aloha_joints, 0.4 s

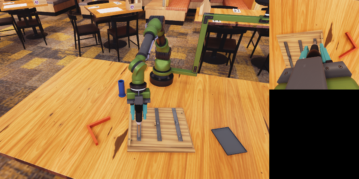R joints 5 34 4 76 -15 67 -42, 547 1 168, 23 9 -97, 36 -93 0, 39. Camera 1059 164 720, -75 -26 -60, -31 95 -2
[0.084, 0.591, 0.075, 1.325, -0.259, 1.167, -0.737, 0.42]

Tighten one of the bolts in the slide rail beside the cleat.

[0.084, 0.596, 0.075, 1.333, -0.255, 1.152, -0.732, 0.31]
